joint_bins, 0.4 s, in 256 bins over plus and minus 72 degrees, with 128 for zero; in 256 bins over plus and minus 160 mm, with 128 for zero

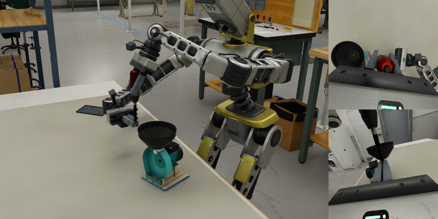R joints 45 33 -47 76 142 -52 92, 538 -48 172, 18 98 3, 98 -18 0, 3. L joints 98 6 -73 75 70 -92 51, 549 -42 306, 47 -13 -87, -26 -97 0, 30. Torso joints 348. Base. Camera 1278 920 724, -62 -68 -38, -74 67 1

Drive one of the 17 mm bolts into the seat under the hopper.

127 128 128 129 127 129 128 12 129 128 128 127 128 127 128 0 128 128 128 128
